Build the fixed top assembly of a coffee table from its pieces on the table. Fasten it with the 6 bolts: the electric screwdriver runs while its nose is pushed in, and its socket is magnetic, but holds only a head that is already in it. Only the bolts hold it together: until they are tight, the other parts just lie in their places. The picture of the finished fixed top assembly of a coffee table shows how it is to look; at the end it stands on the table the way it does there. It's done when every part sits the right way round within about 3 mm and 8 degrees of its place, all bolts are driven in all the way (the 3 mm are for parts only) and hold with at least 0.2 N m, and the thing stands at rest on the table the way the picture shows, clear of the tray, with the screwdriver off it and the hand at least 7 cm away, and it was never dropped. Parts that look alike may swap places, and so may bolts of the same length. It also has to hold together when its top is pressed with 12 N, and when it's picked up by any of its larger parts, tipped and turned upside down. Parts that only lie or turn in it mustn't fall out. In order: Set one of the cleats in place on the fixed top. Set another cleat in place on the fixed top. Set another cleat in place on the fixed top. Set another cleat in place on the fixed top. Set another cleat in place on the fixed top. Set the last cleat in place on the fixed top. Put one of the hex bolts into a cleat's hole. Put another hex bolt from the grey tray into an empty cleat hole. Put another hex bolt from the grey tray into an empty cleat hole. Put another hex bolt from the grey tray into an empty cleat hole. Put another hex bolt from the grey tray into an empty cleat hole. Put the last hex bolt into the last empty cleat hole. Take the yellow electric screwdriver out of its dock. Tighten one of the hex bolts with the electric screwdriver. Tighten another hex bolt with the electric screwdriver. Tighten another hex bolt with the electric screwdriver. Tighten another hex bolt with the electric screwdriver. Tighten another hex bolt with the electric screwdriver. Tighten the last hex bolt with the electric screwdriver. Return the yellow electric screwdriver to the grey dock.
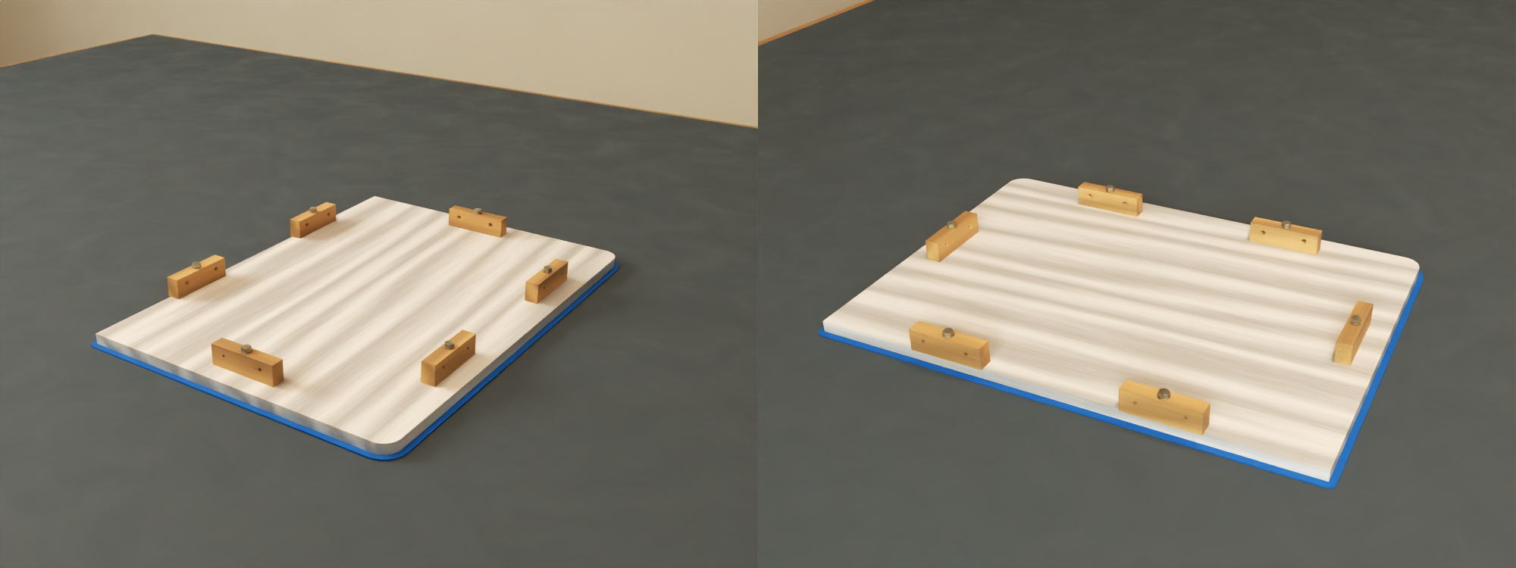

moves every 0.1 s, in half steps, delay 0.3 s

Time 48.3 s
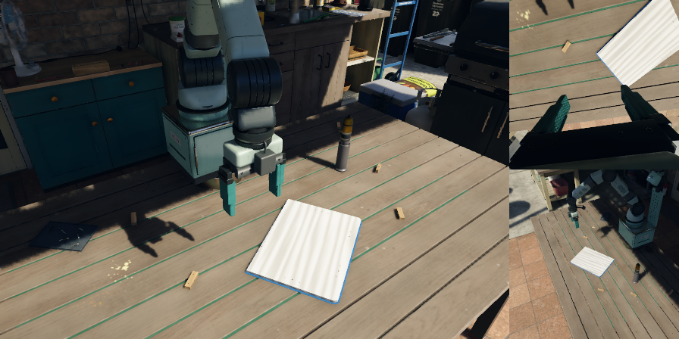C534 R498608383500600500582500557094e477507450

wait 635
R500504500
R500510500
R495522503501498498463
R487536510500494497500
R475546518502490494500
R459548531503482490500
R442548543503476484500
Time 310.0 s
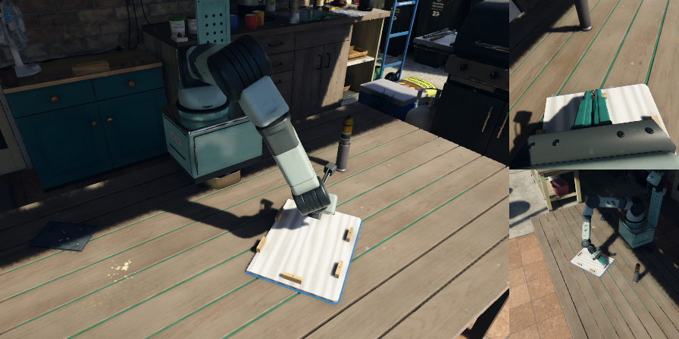C534 R548665453530567568592498461006e491555421

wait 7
R500502500
R500504500
R498504499
R498504499
hold
R500504500
R500504500
R500504500
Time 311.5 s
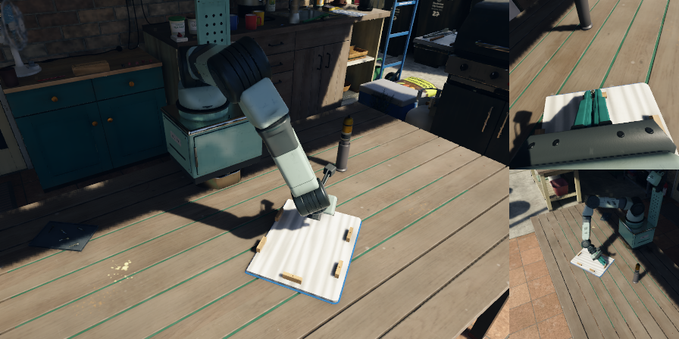C534 R548666453530567568592499461006e491556421

hold
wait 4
R500502500
R500504500
R500506500
R500506500
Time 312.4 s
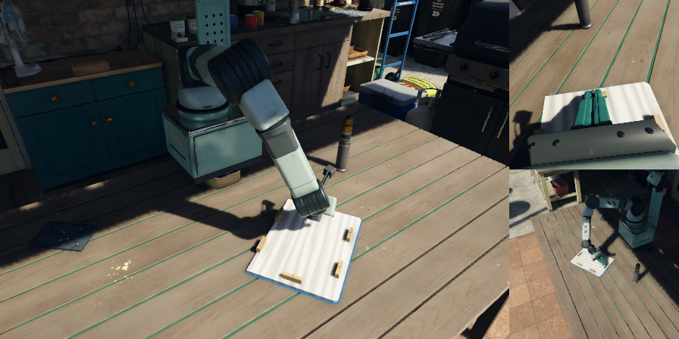C534 R548667452530567568592498461006e491557421

R502506501
R500506500
R500506500
hold
hold
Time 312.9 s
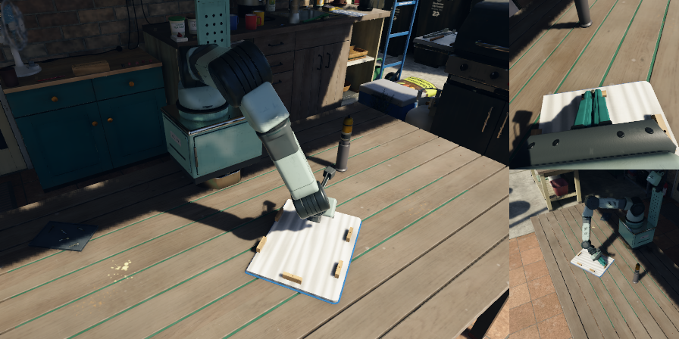C534 R548669453530567568592498461006e491558420

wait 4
R500500500500500500514
R500500500500500500507
hold
hold
hold
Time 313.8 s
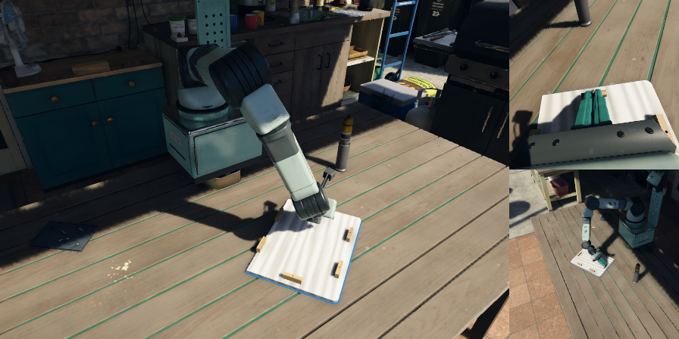C534 R548669452530567568592498461014e491559420

hold
hold
hold
hold
hold
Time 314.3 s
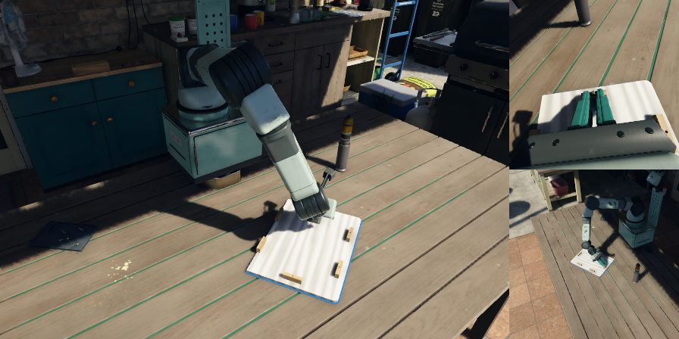C534 R548669452530567568592498461013e491559420

hold
hold
hold
hold
hold
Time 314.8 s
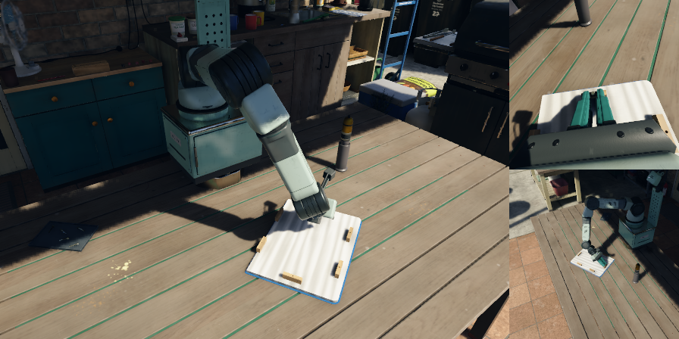C534 R548669453530567568592498461013e491559420

hold
hold
hold
hold
hold
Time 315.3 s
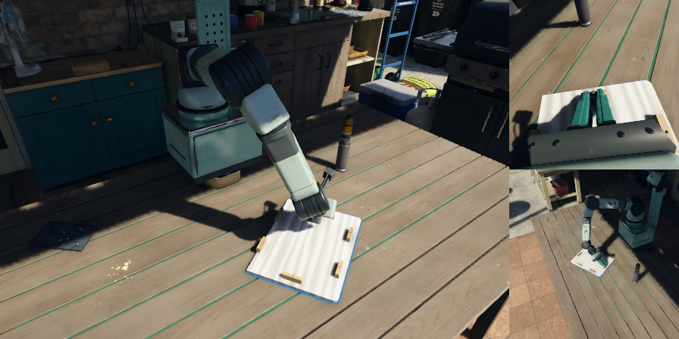C534 R548669453530567568592498461013e491559420

hold
hold
hold
hold
hold
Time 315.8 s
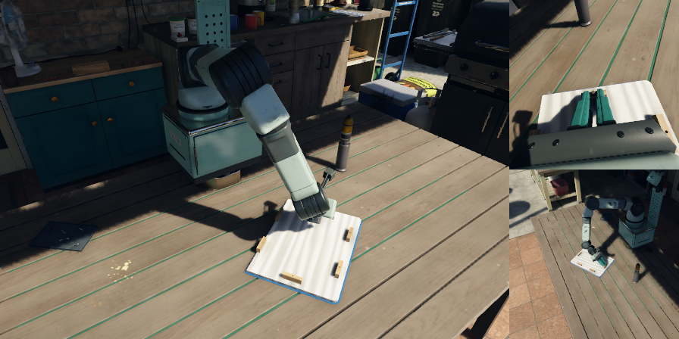C534 R548669453530567568592498461013e491559420

hold
hold
hold
hold
hold
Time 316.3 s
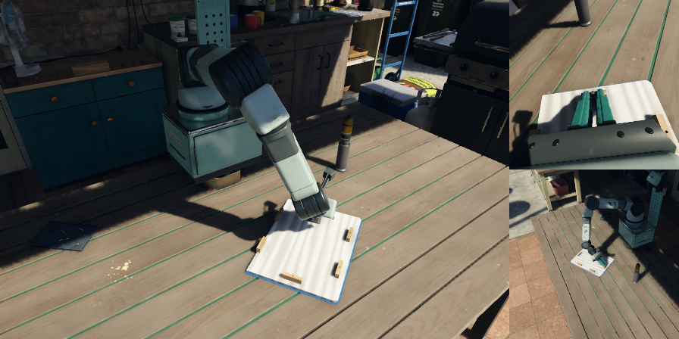C534 R548669453530567568592498461013e491559420

hold
hold
hold
hold
hold
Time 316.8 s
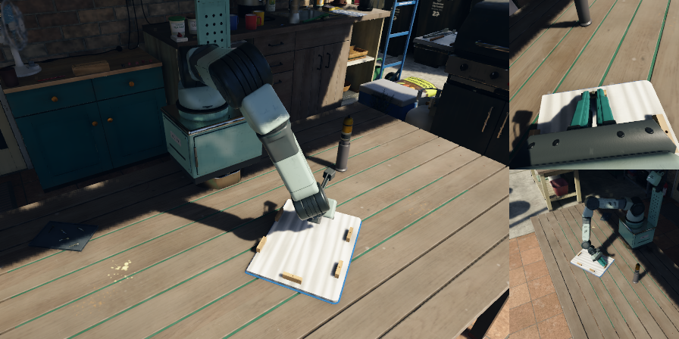C534 R548669453530567568592498461013e491559420

hold
hold
R500494500
R498486499
R491476492499500504500
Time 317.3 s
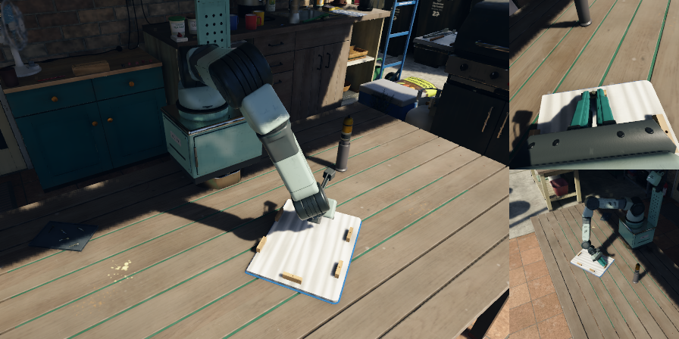C534 R548669453530567568592498461013e491559420

R478468482496502507500
R461466465491504514500
R441470449489504520500
R428476443487504523500e486446517
R417482440484506526500
